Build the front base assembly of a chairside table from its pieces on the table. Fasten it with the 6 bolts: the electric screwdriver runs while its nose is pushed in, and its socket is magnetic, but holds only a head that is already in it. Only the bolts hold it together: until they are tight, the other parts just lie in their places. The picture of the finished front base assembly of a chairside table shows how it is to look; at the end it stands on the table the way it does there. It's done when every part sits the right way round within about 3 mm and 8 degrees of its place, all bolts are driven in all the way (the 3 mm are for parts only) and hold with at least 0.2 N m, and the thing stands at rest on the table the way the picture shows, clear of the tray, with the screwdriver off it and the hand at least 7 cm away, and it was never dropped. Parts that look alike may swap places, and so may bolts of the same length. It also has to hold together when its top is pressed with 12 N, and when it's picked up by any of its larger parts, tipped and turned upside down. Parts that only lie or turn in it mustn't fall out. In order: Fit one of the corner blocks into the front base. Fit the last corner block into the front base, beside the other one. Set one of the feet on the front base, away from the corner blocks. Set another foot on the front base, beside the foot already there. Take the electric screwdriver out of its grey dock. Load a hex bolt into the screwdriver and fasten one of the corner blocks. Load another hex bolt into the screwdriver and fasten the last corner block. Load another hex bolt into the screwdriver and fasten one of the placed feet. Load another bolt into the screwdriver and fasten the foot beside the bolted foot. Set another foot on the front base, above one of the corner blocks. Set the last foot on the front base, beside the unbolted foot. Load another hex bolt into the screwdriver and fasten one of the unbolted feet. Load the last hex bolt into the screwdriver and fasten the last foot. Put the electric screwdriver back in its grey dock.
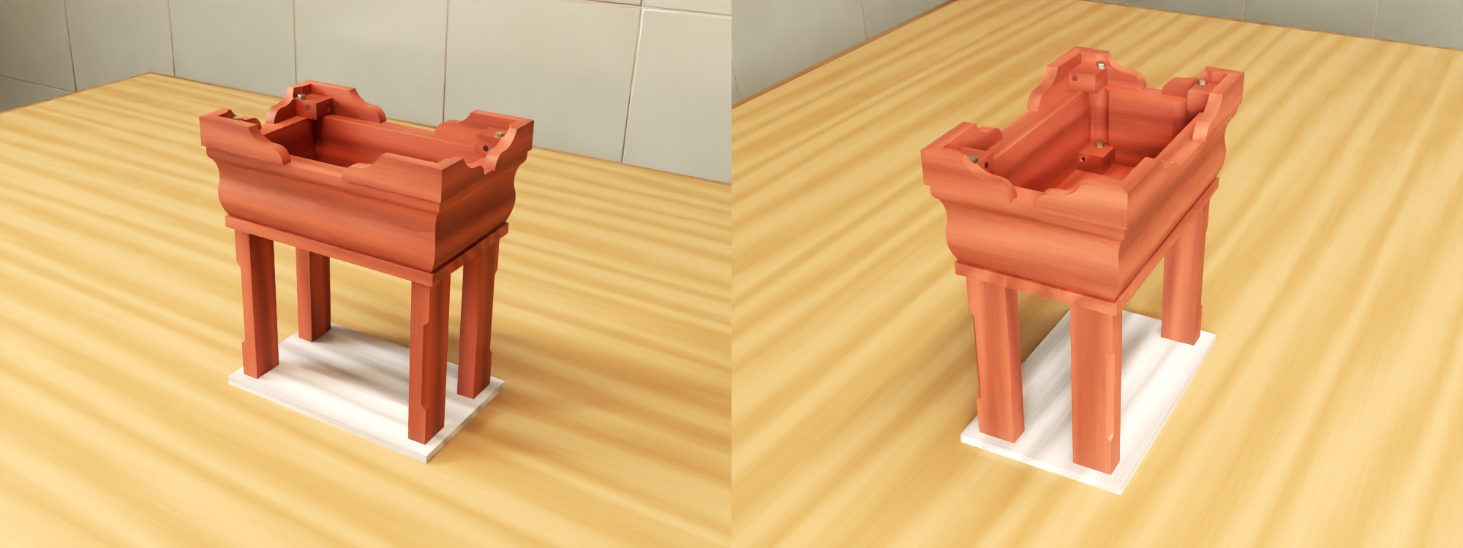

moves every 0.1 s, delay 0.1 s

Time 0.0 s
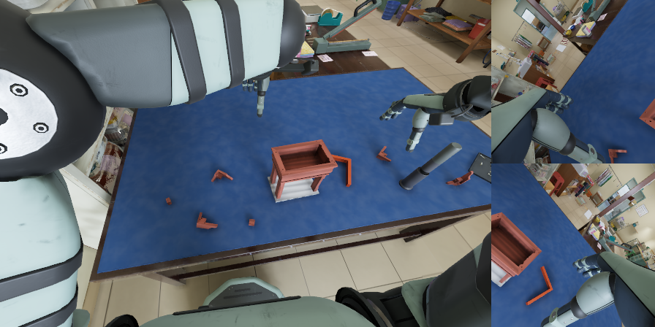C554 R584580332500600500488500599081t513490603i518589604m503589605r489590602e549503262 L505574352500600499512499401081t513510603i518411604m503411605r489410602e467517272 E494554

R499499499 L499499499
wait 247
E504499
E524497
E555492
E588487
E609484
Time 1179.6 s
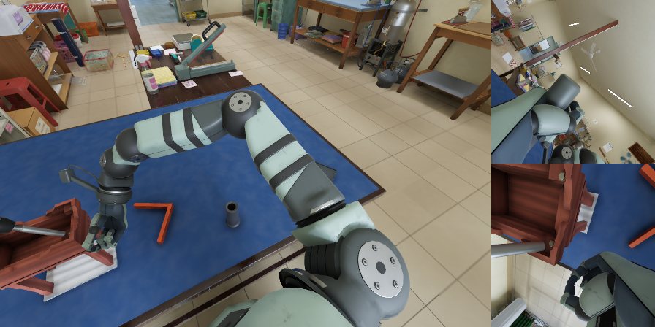C548 R418609282484513402489598515000t515533590i517541591m505537557r492535550e499554329 L396558286577452543549501413000t529445585i517467555m505468555r492471551e388558184 E459548

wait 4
Lr499491492
R502499500 L502497500m500493494
R505497501 L502492499
R510494503 L505487499m501493494
R516490506501500500500 L513484502500501501500
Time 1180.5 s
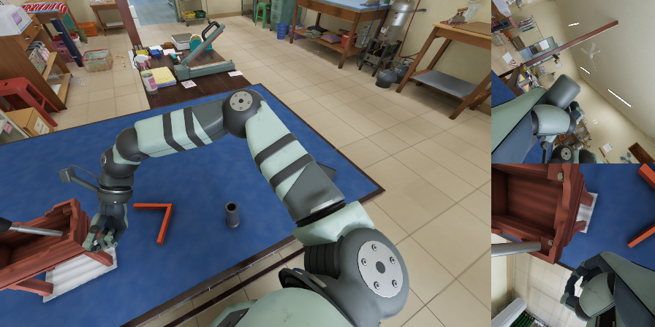C548 R420608283484513402489598515000t515533590i517541591m505537557r492535550e500554329 L396556286577452543549501413000t529445585i517467555m504468555r492471551e388558184 E459548

R522487510503500500500 L522484505500501502500t500500499
R527484516506501500500 L531486509499502503500i501493494
R530483522509501499500 L538488512499504505500
R532482526512501499500 L542491515499505506500
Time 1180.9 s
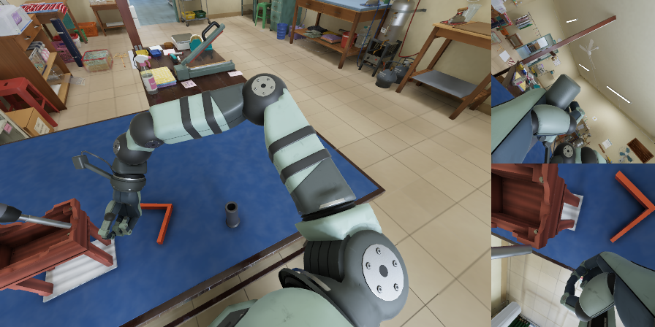C548 R429603289483520403490597522000t515533590i517541591m505537557r492535550e508548332 L406550289579455541547502412000t529445585i517467555m505467555r492471551e389553184 E459548

R533483530514502499500 L544496516498506506500t500500501
R533485532516502498500 L546499516498506507500
R532486532517501497500 L548501515498506507500
R530486531518500497500 L548504515498506507500
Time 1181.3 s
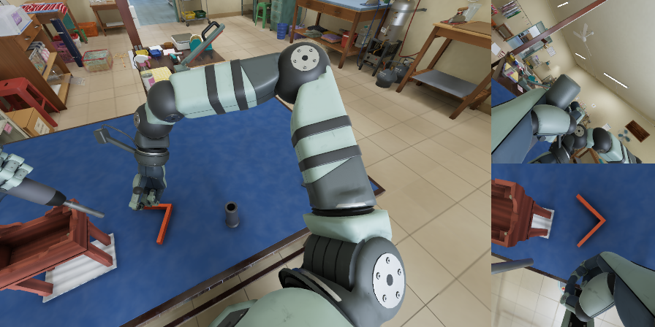C548 R442597302481541411492590543000t515533590i517541591m505537557r492535550e522536330 L425549296587464535539504408000t529446586i517467555m505467555r492471551e390547193 E459548

R528487530518500497500 L547506515498506507500
R526489529517500496500 L546508516498506507500m499493493
R525490529517500496500 L546508516498506507500
R525491528518500496500 L545509515498506507500r499491492
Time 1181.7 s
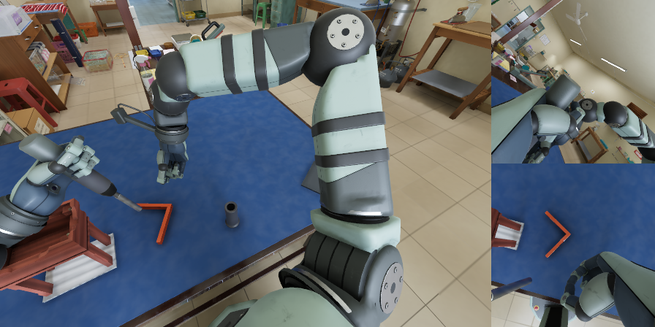C548 R454592317483564425497576565000t515533590i517541591m505537557r492535550e529524322 L446553303593474527529504404000t529446586i517467555m504468555r492471551e393541206 E459548

R525491527518500495500 L545510514498505507500
R523491527517500494500e501488485 L545511514498505507500
R521491526517500494500 L544511515498506506500t499499499
R522491526517500494500 L543514516498506506500
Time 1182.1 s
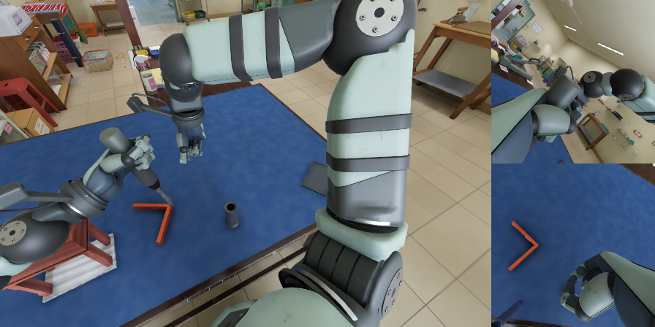C548 R464589330488582444502556583000t515533590i517541591m505537557r492535550e532517314 L465558310597484519520504402000t529446586i517467555m504468555r492471551e399538221 E459548

R523491527516500493500 L543516515498505506500
R523492527516500492500 L542517513499504506500m501493494
R522492528516500492500 L539519511499504506500
R521492528516500491500 L534519510499504505500
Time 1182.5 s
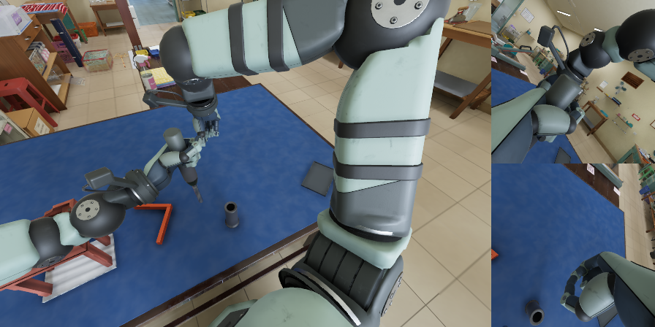C548 R474586344497594467506534594000t515533590i517541591m505537557r492535550e532513307 L484566317599492512512503401000t529445586i517467555m505468555r492471551e407538236 E459548

R520492528516500491500 L530519510499503504500
R520492527516501491500 L525518508499502503500
R520493526515501490500 L521517506499501502500
R520495525514501489500 L517515504i500494494
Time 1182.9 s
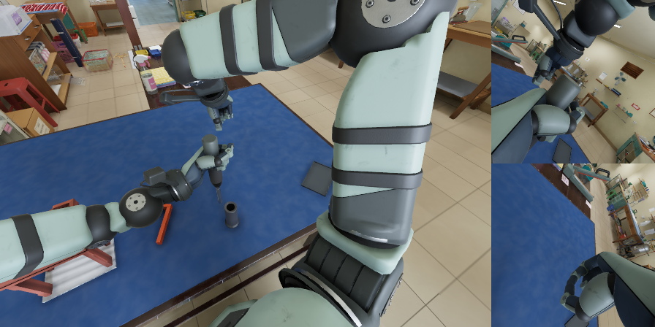C548 R483583357510599490510509599000t515533590i517541591m505537557r492535550e530510303 L496575321600497507507501400000t529445586i517467555m505468555r492471551e415542248 E459548

R521496526514502489500 L512513502500500501500
R521494529514502489500 L508509501
R521493531514502488500 L505506500
R522493532513503487500 L502503499500500501500m499493493
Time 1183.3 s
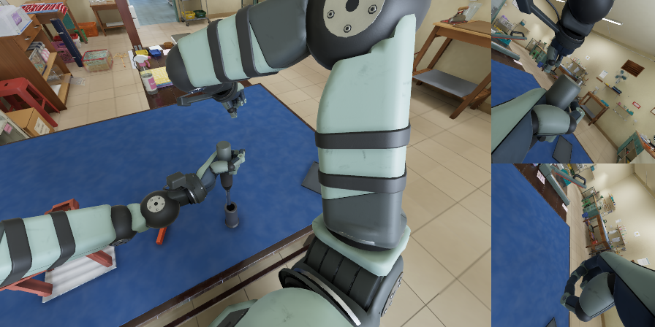C548 R493581371527596510512487598000t515533590i517541591m505537557r492535550e524511302 L501581323600497507507501400000t529445586i517467555m505468555r492471551e418546253 E459548

R523494532512503487500
R524495534512503488500
R525495535511504488500 Lr499491493
R524495532509504490500e489516518
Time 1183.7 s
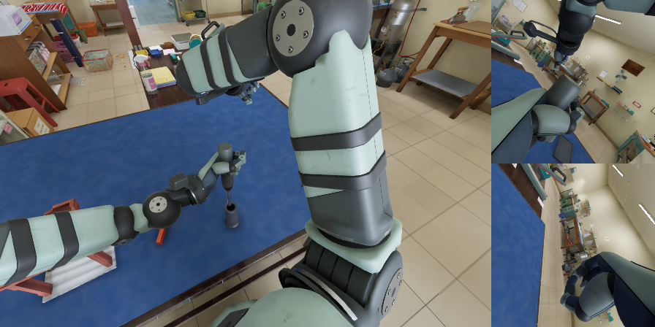C548 R504578388545586524512467594000t515533590i517541591m505537557r492535550e516514305 L502581323600498507507501400000t529445586i517467555m504468555r492471551e419547254 E459548

R522495528506502492500
R517495521504501495500
R511495513 Lm501493494
R505496505
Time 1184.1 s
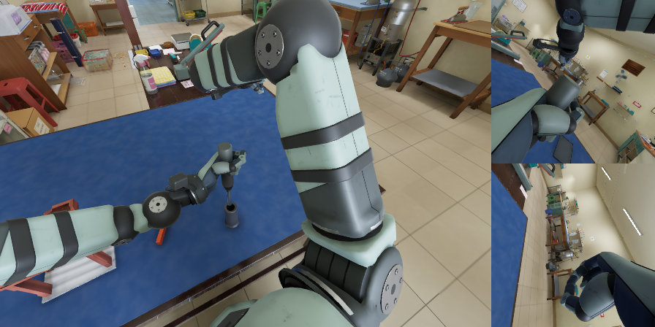C548 R513576400554579529512458590000t515533590i517541591m505537557r492535550e513519311 L502581323600498507507501400000t529445586i517467555m504468555r492470552e419547253 E459548

R501498500 Li501494494
L500499498r499492492
hold
hold
Lm500493493
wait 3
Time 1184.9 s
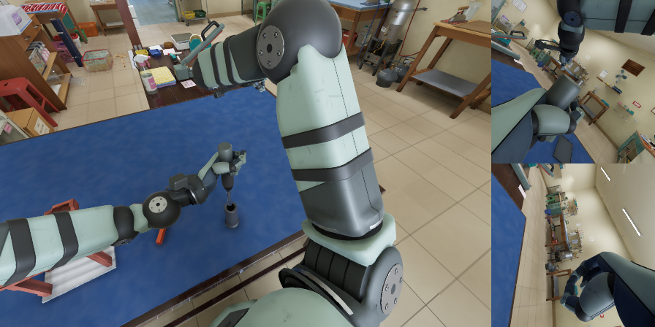C548 R513576401554579530512458590000t515533590i517541591m505537557r492535550e514520312 L502581323600498507507501400000t529445586i517467555m505467555r492471552e419547254 E459548

Lr499492491
hold
hold
hold
Lr500491492
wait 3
Lm499493494
Li501494493
hold
hold
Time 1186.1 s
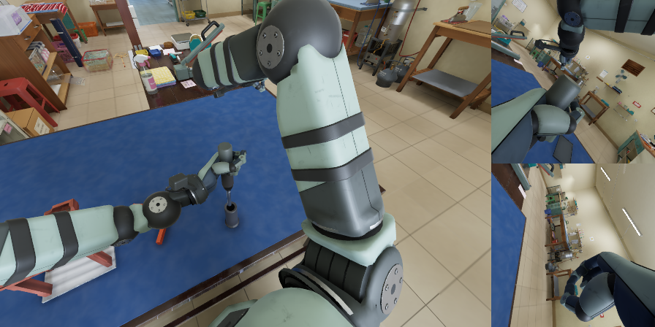C548 R513576401554579530512458590000t515533590i517541591m505537557r492535550e514520312 L502581323600498507507501400000t529445586i517467555m504468555r492471551e419547253 E459548

hold
Lm500493494
Lt500499500
hold
Li501493494m501493494
L500502499
L500507500501500500500r499491492
L501514501t500499499
L501519501501500500500
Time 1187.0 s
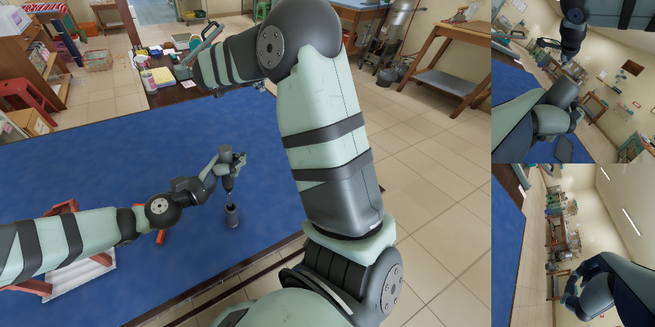C548 R513576401554579530512458590000t515533590i517541591m505537557r492535550e514520312 L502584324600497507507502400000t529445586i517467555m505468555r492471551e419548254 E459548

L501524499501500500500
L500526498
L500525498
L500523499
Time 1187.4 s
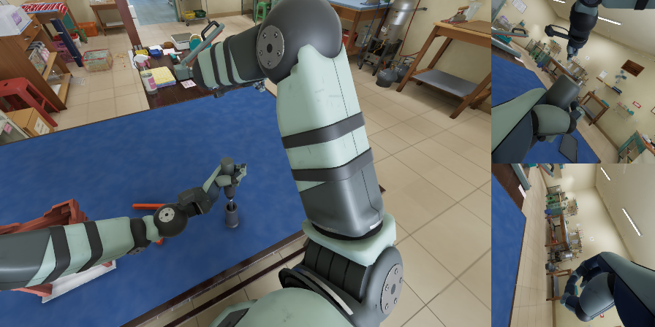C548 R513576401554579530512458590000t515533590i517541591m505537557r492535550e514520312 L502595324600497507507502400000t529445586i517467555m505468555r492471551e419558258 E459548

L500520499
L499517499m499493494
L500512499r499491493
L500508499
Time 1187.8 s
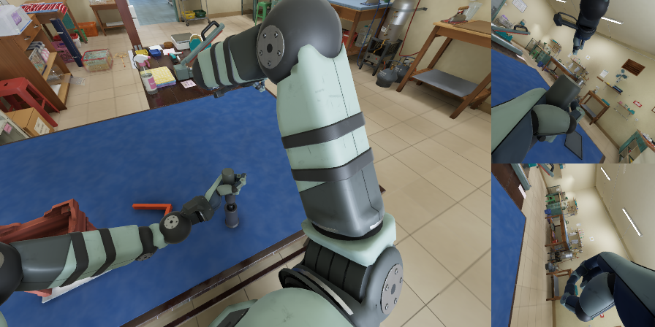C548 R513576401554579530512458590000t515533590i517541591m505537557r492535550e514520312 L502604324600497507507502400000t529445586i517467555m504468555r492471551e419566260 E459548

L500504499
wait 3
L500499498
Lm501493493
L500500498r499492492
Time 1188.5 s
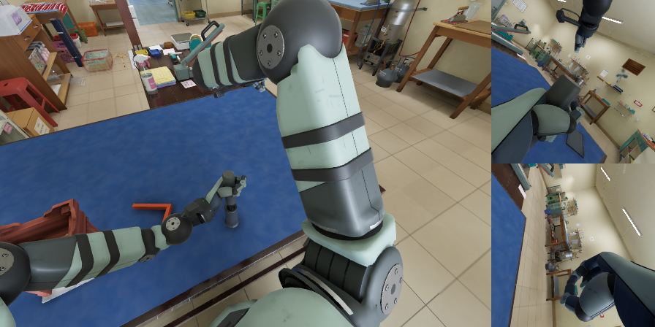C548 R513576401554579530512458590000t515533590i517541591m505537557r492535550e514520312 L502606324600497507507502400000t529445586i517467555m504467555r492470552e420568261 E459548

L500501498i500493494
L500503498
L500504498
L500504498
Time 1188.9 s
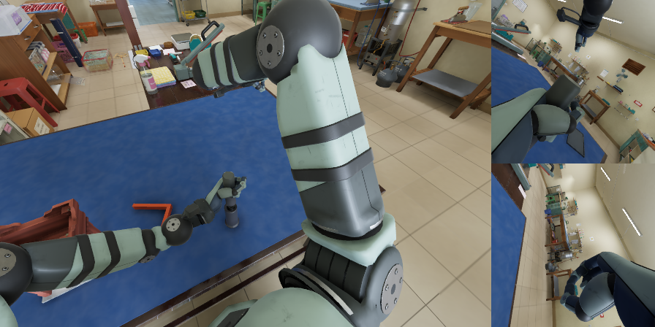C548 R513576401554579530512458590000t515533590i517541591m505537557r492535550e514520312 L502607324600497507507502400000t529445586i517466555m505468555r492471552e420569261 E459548

L500499498
Lr499492491
hold
Lm499493493
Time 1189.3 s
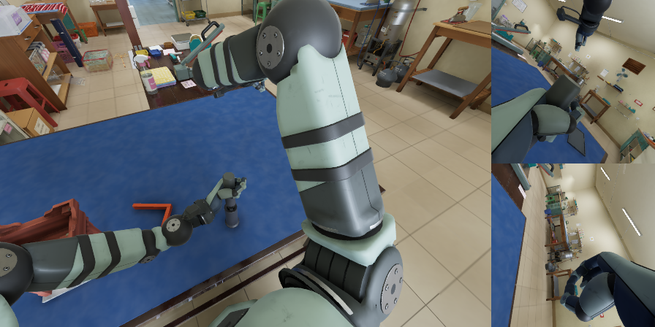C548 R513576401554579530512458590000t515533590i517541591m505537557r492535550e514520312 L502607324600497507507502400000t529445586i517466555m505468555r492471551e420569261 E459548

hold
Lr500491492
hold
L500499499500500500500t499500500i501499499m500499499r500499499
Lt499505505i500503508m500500503r500499500
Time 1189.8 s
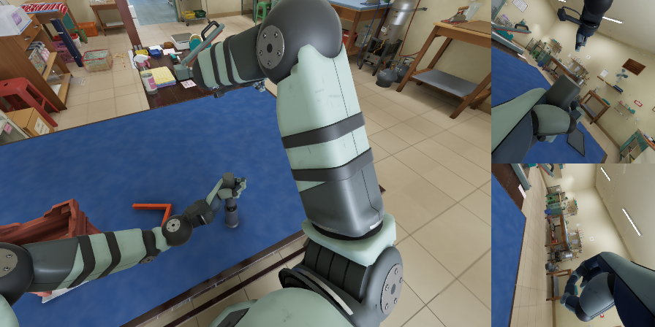C548 R513576401554579530512458590000t515533590i517541591m505537557r492535550e514520312 L502607324600497507507502400000t529445586i517467555m504468555r492471551e420569261 E459548

Lt498518514i500498531m500498518r500501511
Lt494543519i502474547m500476541r499488536
Lt487554513i503446539m499449544r497459547
Lt489545504i503450518r498442535
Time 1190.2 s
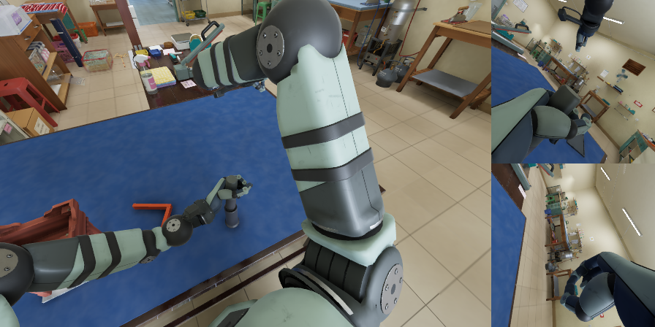C548 R513576401554579530512458590000t515533590i517541591m505537557r492535550e514520312 L502607324600496507507502400003t526473604i519456598m504459588r491469578e420570261 E459548

Lt490527497i498470501r499451513
Lt494512497i498490498m500485500
Li498495498m500490499r500490498
Lr500496499
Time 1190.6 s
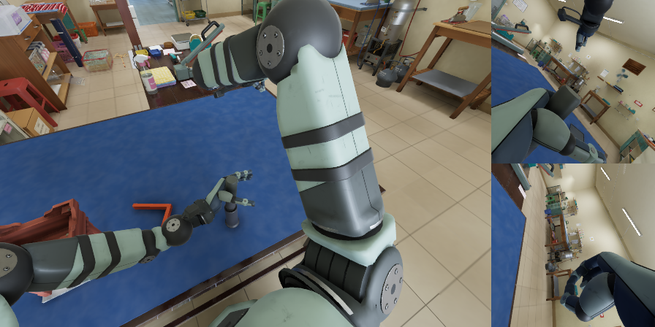C548 R513576401554579530512458590000t515533590i517541591m505537557r492535550e514520312 L502607324600497507507502400081t514510604i518414605m503415606r490413603e420569261 E459548

Li500497499
hold
hold
hold
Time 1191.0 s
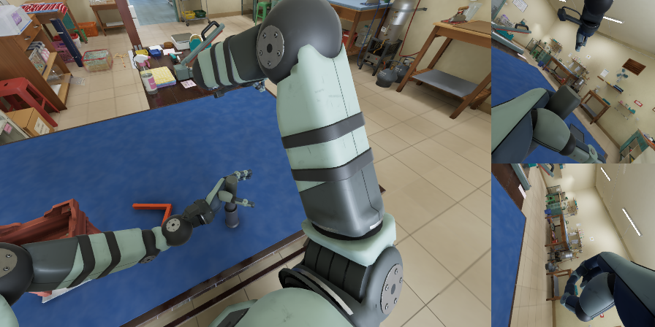C548 R513576401554579530512458590000t515533590i517541591m505537557r492535550e514520312 L502607324600497507507502400081t513511603i518411604m503410605r490410602e420569261 E459548

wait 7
L498499498
L493499497
L487499497
L479500498
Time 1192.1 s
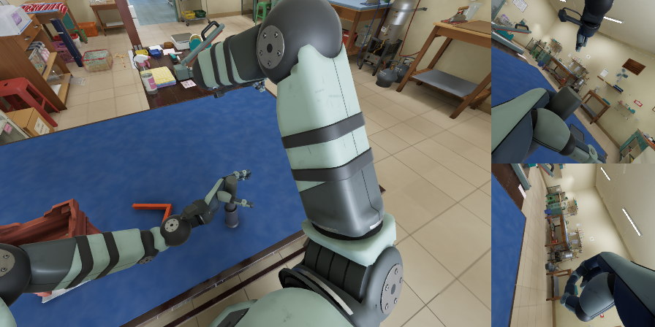C548 R513576401554579530512458590000t515533590i517541591m505537557r492535550e514520312 L500607324600497507507502400081t513511603i518411604m503410605r490410602e419569260 E459548

L471501498
L464501496
L462499491
L464494483
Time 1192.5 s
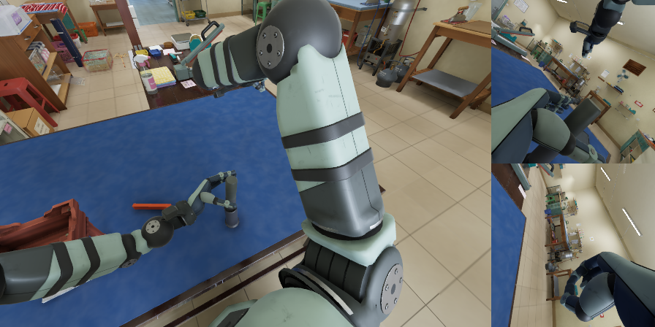C548 R513576401554579530512458590000t515533590i517541591m505537557r492535550e514520312 L488607323600497507507502400081t513511603i518411604m503410605r490410602e413568256 E459548

L468488475501500500500
L469483468502500502500
L469482465503500504500
L468481464505499505500
